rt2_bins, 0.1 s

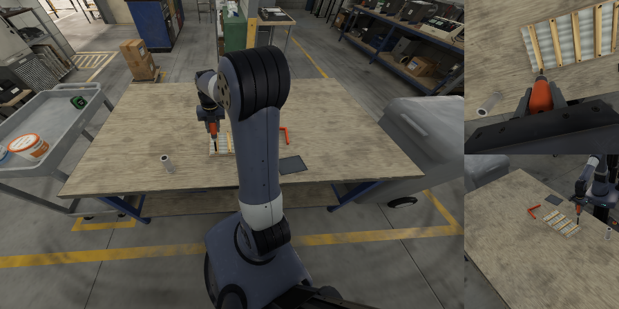R 516 -18 192, 0 0 -100, -31 -95 0, 34. Base. Camera 8 122 688, 55 -25 -80, -42 -91 0

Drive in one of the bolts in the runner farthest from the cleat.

0 128 128 127 127 128 128 199 128 128 128
